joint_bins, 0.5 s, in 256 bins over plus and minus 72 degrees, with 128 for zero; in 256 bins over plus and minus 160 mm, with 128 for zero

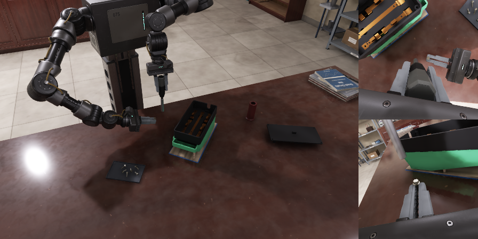R joints 64 41 -118 97 20 15 -115, 502 -78 75, 25 94 -25, 96 -28 -9, 4. L joints 110 -1 -104 98 -71 5 -5, 511 -26 250, 22 -6 -97, -25 -97 1, 29. Torso joints 734. Base. Camera 1432 -485 922, -66 39 -64, 51 86 0

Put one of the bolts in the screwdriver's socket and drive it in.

127 123 127 126 132 127 124 0 126 125 127 127 129 126 129 0 129 128 128 128
